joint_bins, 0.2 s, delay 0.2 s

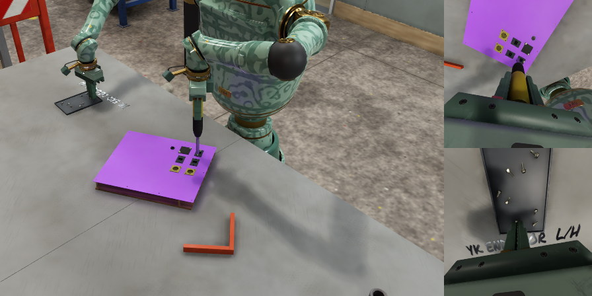R joints 79 75 -103 98 -120 69 1, 405 -453 15, 0 0 -100, 11 -99 0, 2. L joints 112 30 -107 125 121 -90 75, 368 95 200, 0 1 -100, -69 -72 0, 30. Torso joints 302. Base. Camera 1139 922 972, -57 -53 -63, -71 71 4

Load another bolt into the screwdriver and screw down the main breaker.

128 128 128 128 128 128 128 0 128 129 128 128 128 128 128 46 128 128 128 128
